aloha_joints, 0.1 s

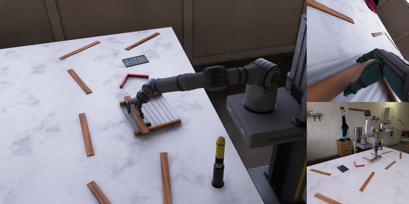R joints -26 71 -59 82 58 28 10, 601 -169 791, 0 1 -100, 64 -77 -1, 74, tips 8 -3 105, 18 80 107, 5 87 105. Torso joints 511. Base. Camera 668 1118 1802, -10 -80 -59, -98 17 -6
[-0.452, 1.239, -1.035, 1.434, 1.016, 0.488, 0.170, 0.91, 0.008, -0.003, 0.105, 0.018, 0.080, 0.107, 0.005, 0.087, 0.105, 0.511, 0.000, 0.000, 0.000]

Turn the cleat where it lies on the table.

[-0.489, 1.399, -1.194, 1.316, 0.948, 0.668, 0.571, 0.75, 0.013, 0.000, 0.106, 0.017, 0.082, 0.107, 0.004, 0.084, 0.106, 0.511, 0.000, 0.000, 0.000]
